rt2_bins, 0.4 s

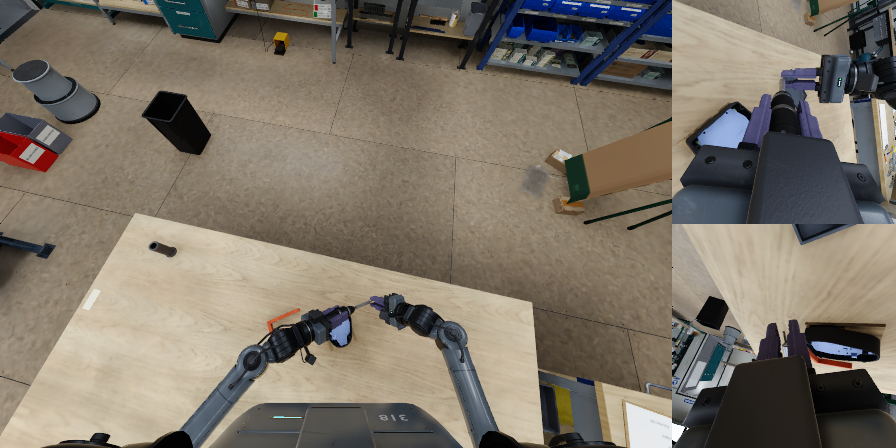R 249 -146 81, 29 55 -78, -93 -4 -38, 13. L 209 -13 175, 38 -76 -53, -45 -65 61, 31. Base. Head 0 69. Camera 216 0 969, 36 0 -93, 0 -100 0

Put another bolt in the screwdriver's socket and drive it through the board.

0 127 126 130 128 128 128 220 128 128 128 128 128 128 255 128 128 128 128 128
